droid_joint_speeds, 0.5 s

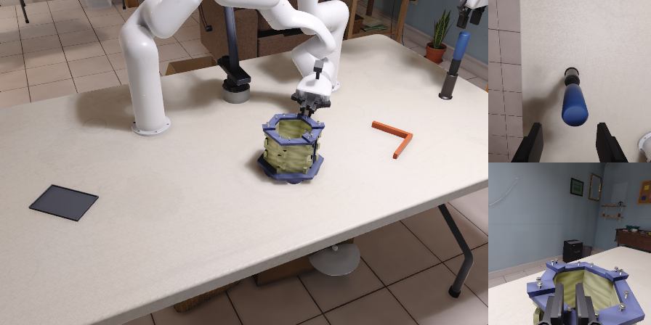R joints 86 48 -11 94 -62 104 138, 389 53 914, 75 -66 2, -66 -74 7, 12. L joints -5 -11 -48 116 -8 71 -43, 306 697 1043, 0 0 -100, 10 -99 0, 56. Camera 1307 -566 1572, -72 33 -62, 42 91 0

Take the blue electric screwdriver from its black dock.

[0.00, 0.00, 0.00, 0.00, 0.00, 0.00, 0.00, 0.86, 0.01, 0.09, -0.02, 0.17, 0.06, -0.22, -0.02, 0.44]
